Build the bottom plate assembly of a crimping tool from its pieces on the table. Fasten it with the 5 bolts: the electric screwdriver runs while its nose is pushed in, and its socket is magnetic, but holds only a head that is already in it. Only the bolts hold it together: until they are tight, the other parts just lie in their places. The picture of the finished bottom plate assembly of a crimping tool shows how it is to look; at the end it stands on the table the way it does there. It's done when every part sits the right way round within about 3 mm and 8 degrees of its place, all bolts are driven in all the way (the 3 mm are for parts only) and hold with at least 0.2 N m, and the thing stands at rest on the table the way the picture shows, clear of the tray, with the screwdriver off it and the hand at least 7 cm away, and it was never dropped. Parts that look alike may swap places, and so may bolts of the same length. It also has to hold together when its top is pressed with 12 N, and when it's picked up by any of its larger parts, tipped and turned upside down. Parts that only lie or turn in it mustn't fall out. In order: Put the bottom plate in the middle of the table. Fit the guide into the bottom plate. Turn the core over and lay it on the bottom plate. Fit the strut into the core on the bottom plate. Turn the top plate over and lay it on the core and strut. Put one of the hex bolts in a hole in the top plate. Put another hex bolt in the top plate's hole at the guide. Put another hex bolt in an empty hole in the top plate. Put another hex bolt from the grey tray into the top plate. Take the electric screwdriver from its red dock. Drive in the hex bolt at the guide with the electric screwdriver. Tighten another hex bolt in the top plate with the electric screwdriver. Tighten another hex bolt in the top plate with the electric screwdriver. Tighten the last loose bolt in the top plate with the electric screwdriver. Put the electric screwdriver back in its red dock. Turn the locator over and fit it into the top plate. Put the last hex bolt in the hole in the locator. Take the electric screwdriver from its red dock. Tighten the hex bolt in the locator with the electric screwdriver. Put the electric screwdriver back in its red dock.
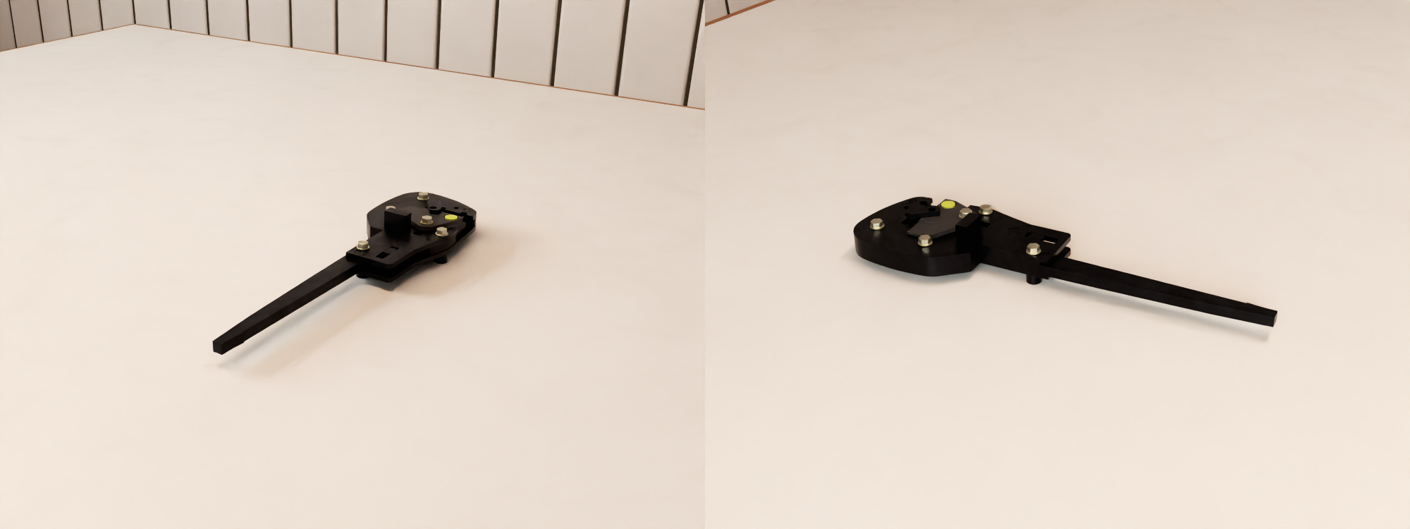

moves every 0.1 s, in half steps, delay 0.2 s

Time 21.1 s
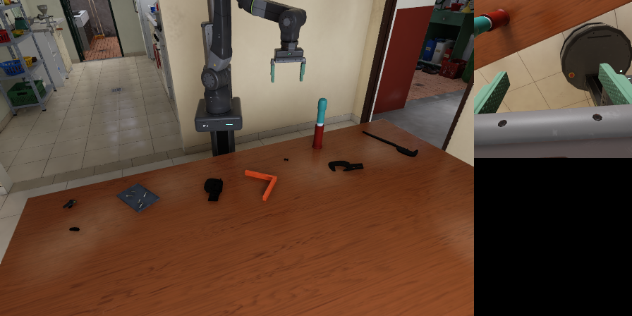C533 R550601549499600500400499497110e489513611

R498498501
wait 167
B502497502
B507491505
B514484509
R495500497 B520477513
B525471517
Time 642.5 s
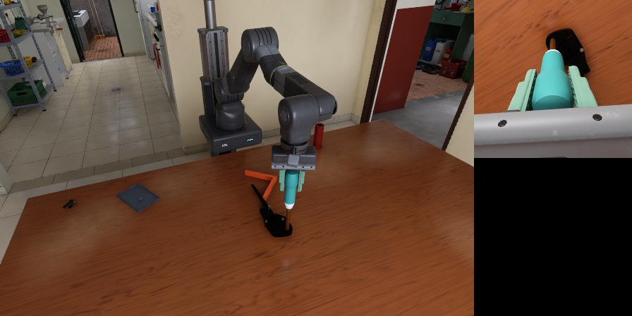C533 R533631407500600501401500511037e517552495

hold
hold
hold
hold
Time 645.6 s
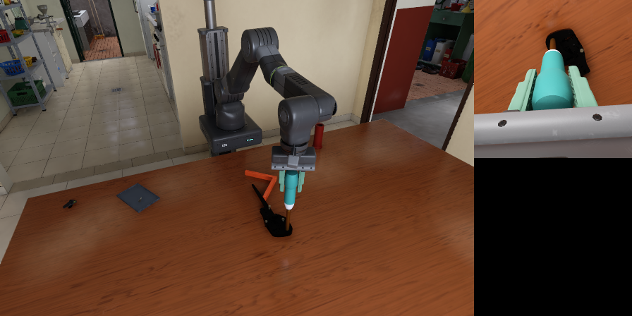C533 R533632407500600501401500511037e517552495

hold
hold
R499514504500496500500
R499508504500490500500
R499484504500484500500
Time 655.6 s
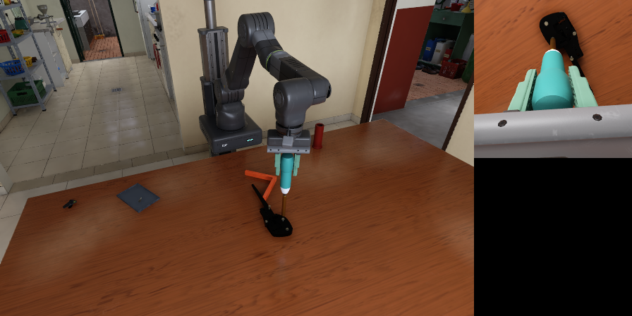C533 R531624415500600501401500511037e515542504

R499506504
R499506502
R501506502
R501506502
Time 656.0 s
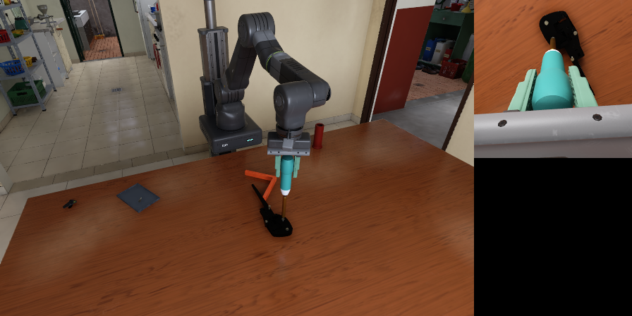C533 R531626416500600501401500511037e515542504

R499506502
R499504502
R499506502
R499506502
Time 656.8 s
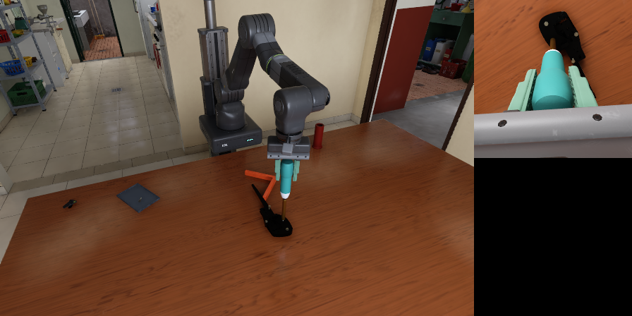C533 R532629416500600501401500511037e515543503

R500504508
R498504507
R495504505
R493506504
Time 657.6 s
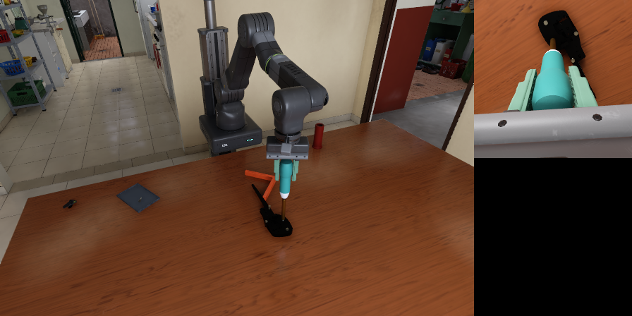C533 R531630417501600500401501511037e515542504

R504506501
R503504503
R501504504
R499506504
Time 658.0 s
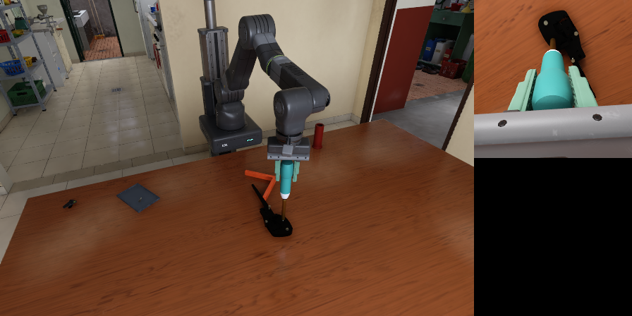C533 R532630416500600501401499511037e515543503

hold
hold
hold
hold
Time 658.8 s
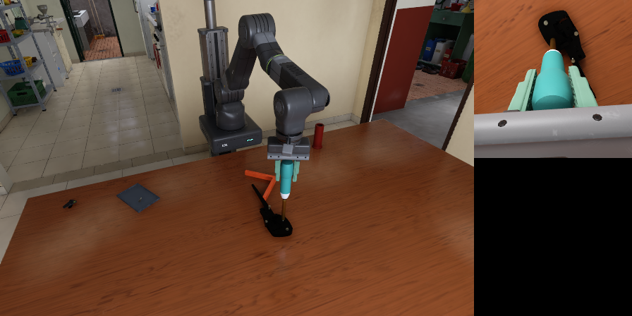C533 R531630416500600501401500511037e515543503

hold
R499508502
R499512502
hold
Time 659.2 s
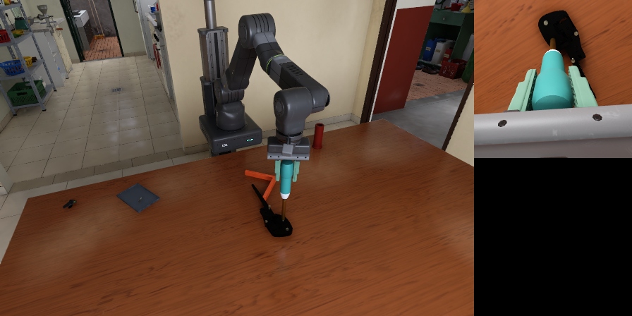C533 R531630416500600501401500511037e515543503

R501510502
R501512502
hold
R499512502
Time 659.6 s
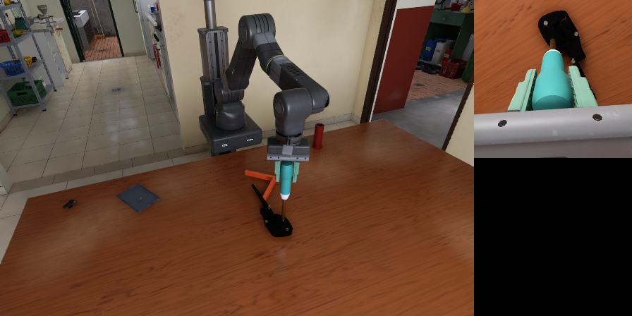C533 R531631416500600501401500511037e515543503

R499514502
hold
hold
hold
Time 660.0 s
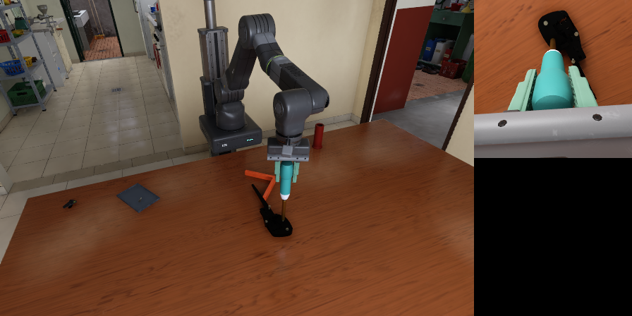C533 R531631417500600501401500511037e515543503

hold
R501514502
hold
hold
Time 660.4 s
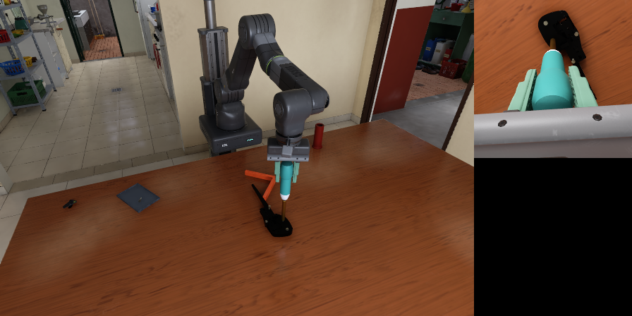C533 R531631416500600501401500511037e515543503

hold
hold
R499514502
hold
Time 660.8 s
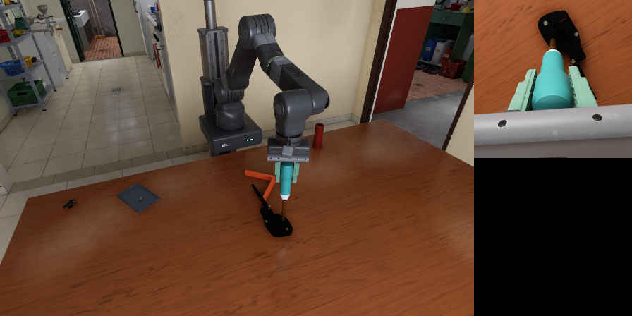C533 R531631416500600501401500511037e515543503

hold
hold
hold
hold
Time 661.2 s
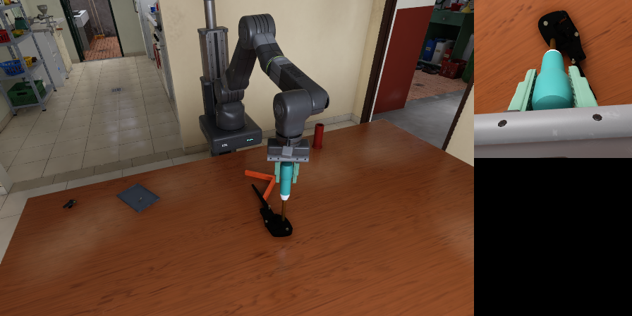C533 R531632416500600501401500511037e515543503

R501514502
hold
hold
hold
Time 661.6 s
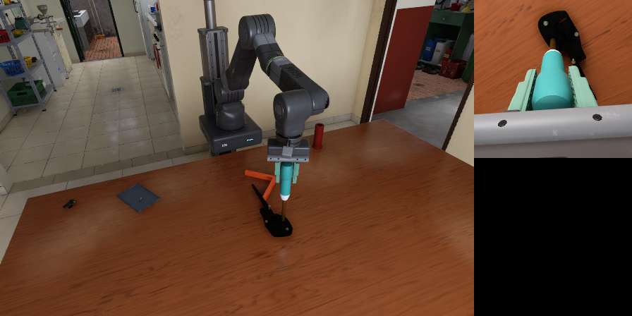C533 R531632416500600501401500511037e515543503

hold
R499514502
hold
hold
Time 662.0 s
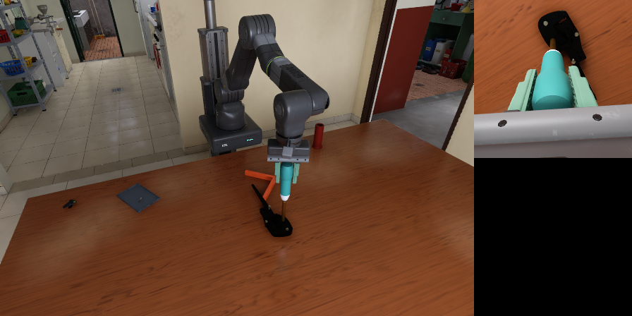C533 R531632416500600501401500511037e515544503

hold
hold
hold
hold
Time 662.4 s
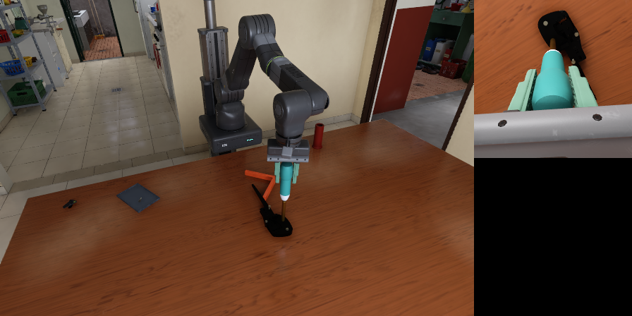C533 R531632417500600501401500511037e515543503

hold
hold
hold
hold
hold
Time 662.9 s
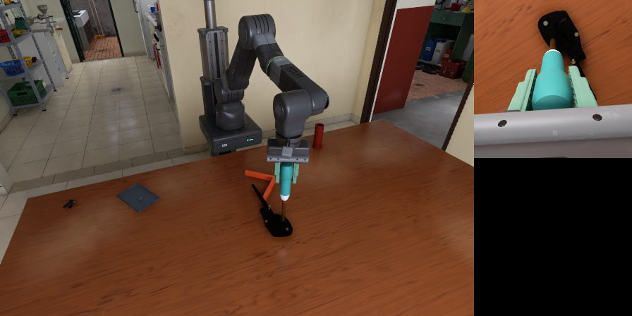C533 R531632416500600501401500511037e515543503

hold
hold
hold
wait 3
R499514502500494500500
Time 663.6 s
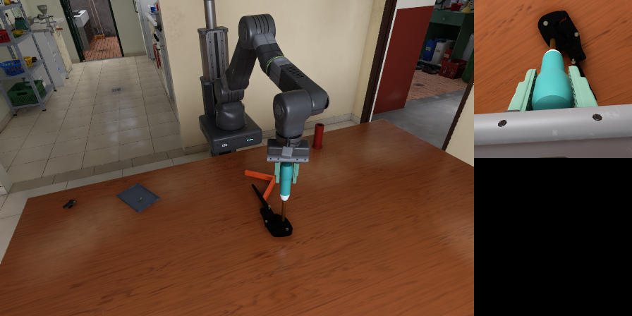C533 R531632416500600501401500511037e515543503

R499508502500490500500
R499484502500486500500
R499460504500482500500
R499466504
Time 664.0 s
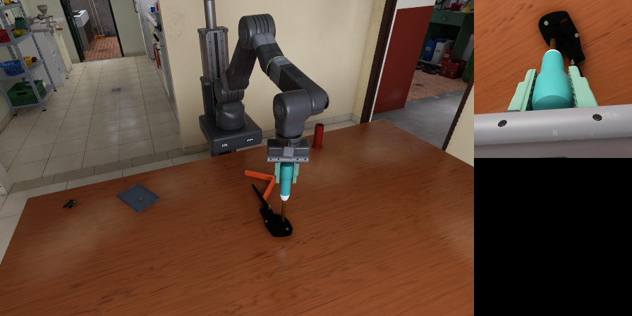C533 R531631416500600501400500506037e515543503

R499480504499496498500
hold
hold
hold
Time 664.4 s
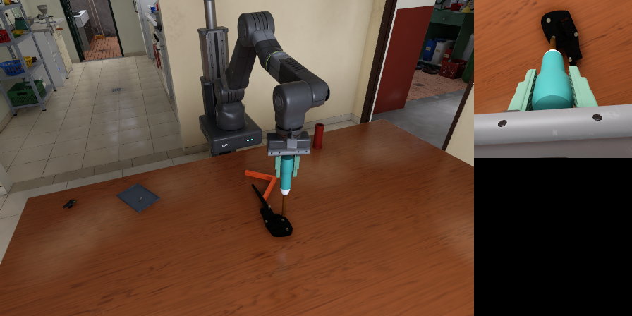C533 R531626417501600501400501499037e515542504

hold
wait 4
R497494505
R493492510500502500500
R481492522500506500500
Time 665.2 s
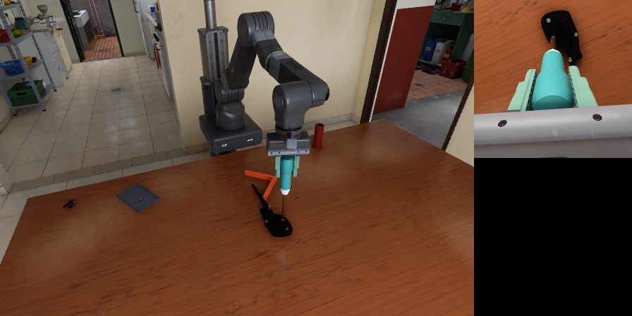C533 R531626417501600501400501499037e514541504

R472492533500510500500
R466490541500512500500
R466490543500512500500
R472492535500508500500
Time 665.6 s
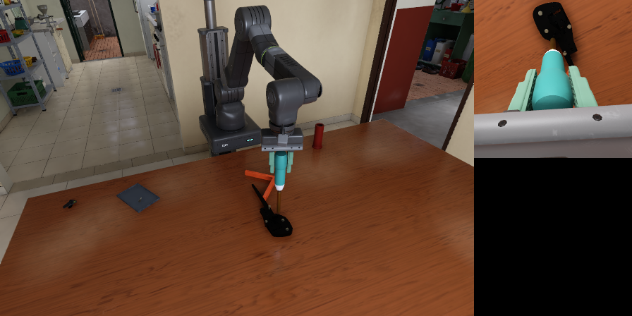C533 R527625422501600501400501504037e512537508

R482494524501506502500
R491496513
R497496505
R499496502
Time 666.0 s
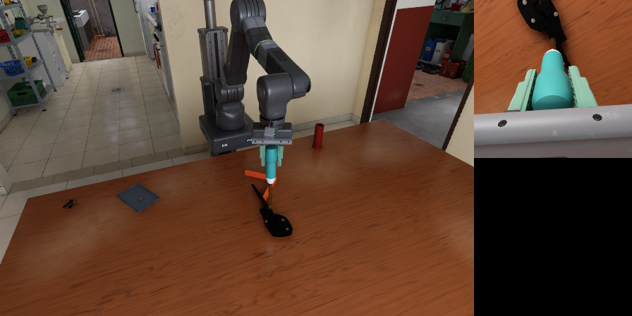C533 R522624428500600501401500510037e509532514

hold
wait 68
R500500508
R502504516
R502504514
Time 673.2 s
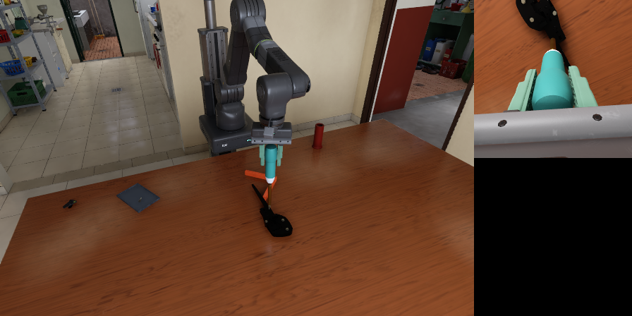C533 R521624429500600501401500510037e509532514

R500504508
R499506502
R498506501
R498504501
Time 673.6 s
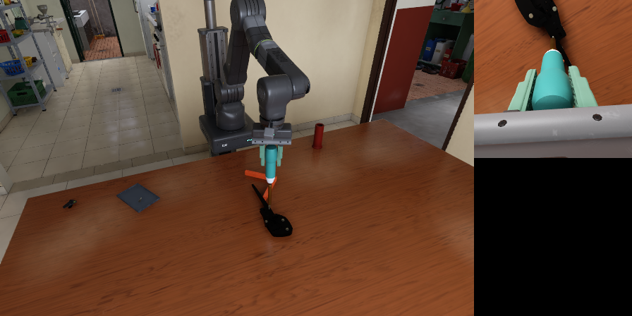C533 R522626431500600501401500510037e509531515

R501504502
R501506502
R499506502
R501506502
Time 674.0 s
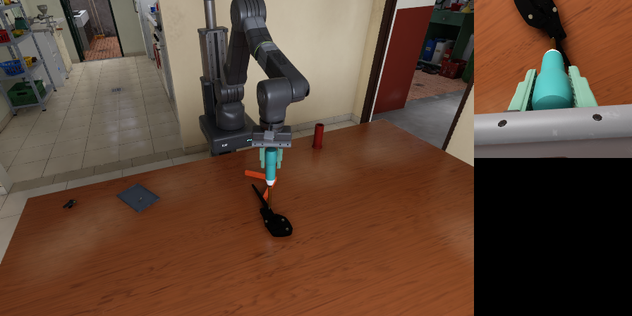C533 R522628431500600501401500510037e509532514

R499506502
hold
R495502504
R494504500
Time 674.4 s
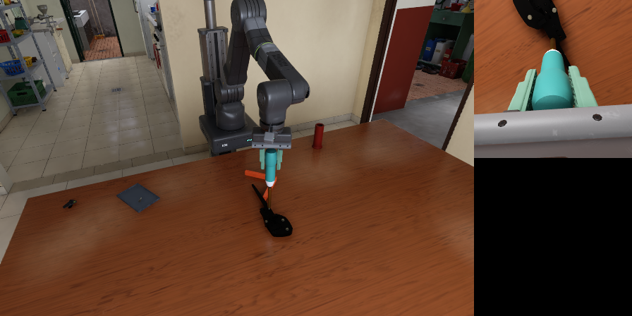C533 R522629431500600500401500510037e509532514

R495504497
R499504496
R501504496
R503502497
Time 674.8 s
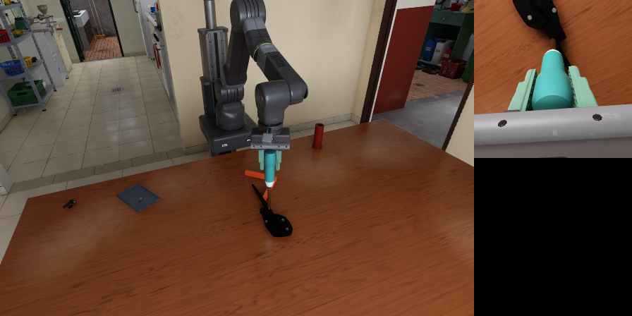C533 R521630430501600501401501510037e509532513

R506502498
R505504503
R504504505
R502502506
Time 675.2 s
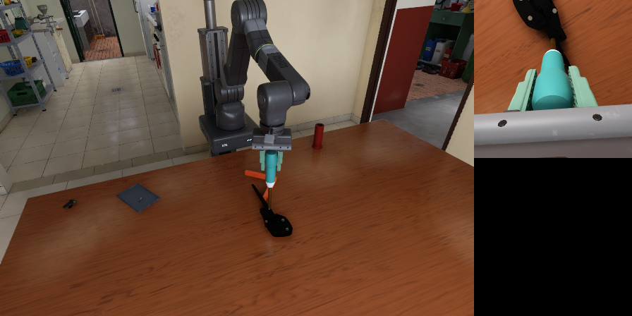C533 R522630430500600502401499510037e509533513

R500502506
R497502503
R496504501
hold
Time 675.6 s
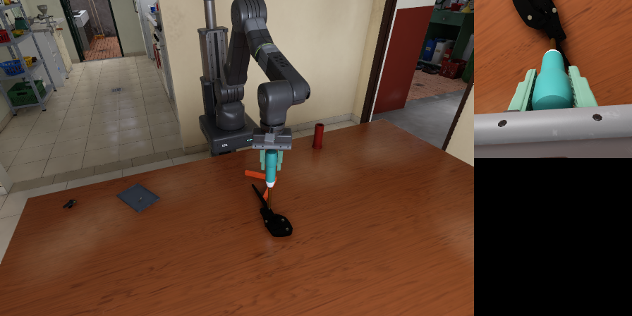C533 R522630431499600501401499510037e509532514

R500504500
hold
hold
hold
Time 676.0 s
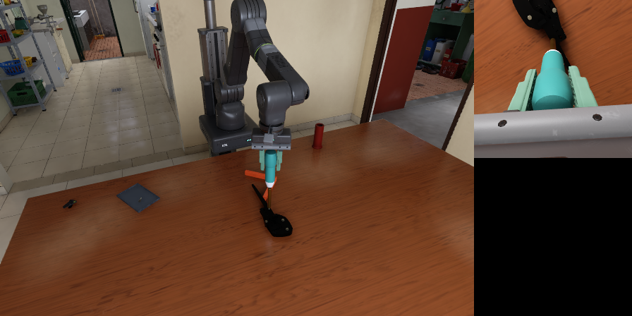C533 R521630430500600501401500510037e509532513

hold
hold
hold
hold
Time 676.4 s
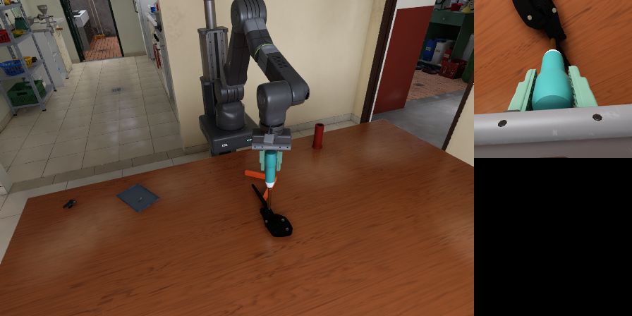C533 R522630430500600501401500510037e509533513

hold
hold
R500506500
R500508500
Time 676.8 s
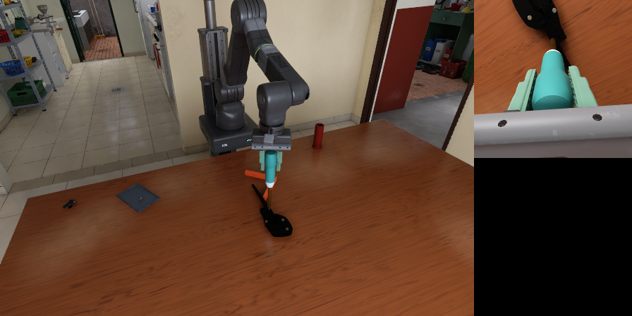C533 R522630430500600501401500510037e509533513

R500508500
R499508502
R499508502
R500508500
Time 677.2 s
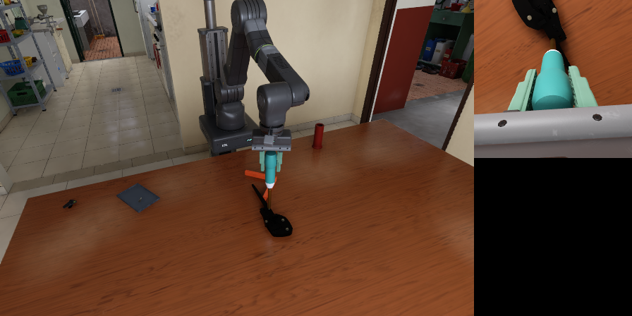C533 R522631430500600501401500510037e509533513

R500510500
hold
hold
R500510500
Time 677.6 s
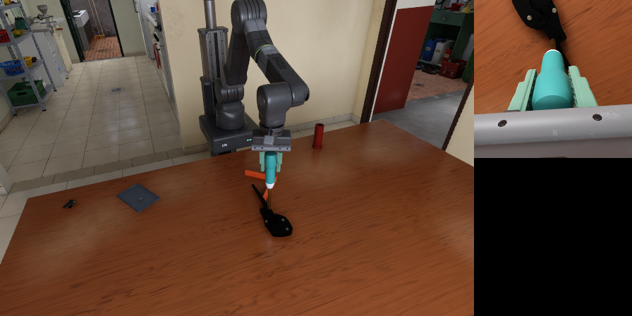C533 R521631430500600501401500510037e509533513

hold
R501512502
hold
hold
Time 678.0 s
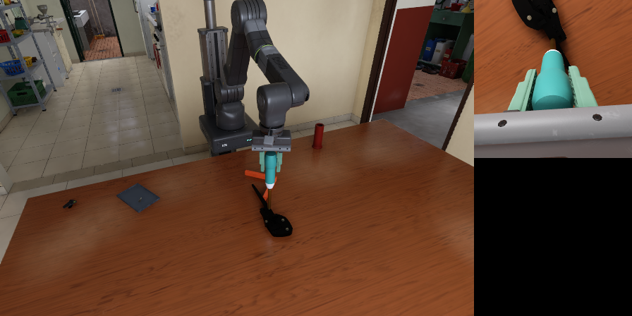C533 R521631430500600501401500510037e509533512

R500510500
hold
R498510501
hold
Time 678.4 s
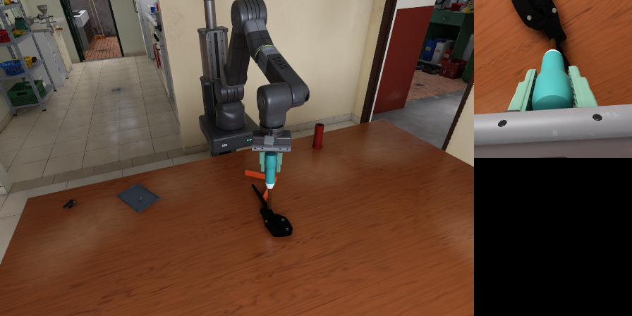C533 R522631430500600501401500510037e509533513

R500512500
hold
hold
hold
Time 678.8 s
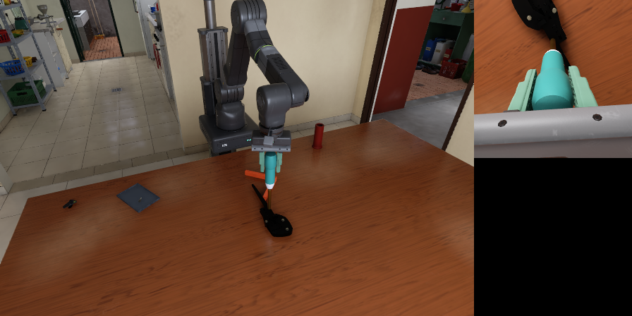C533 R521632430500600501401500510037e509533512

hold
hold
hold
R501512502
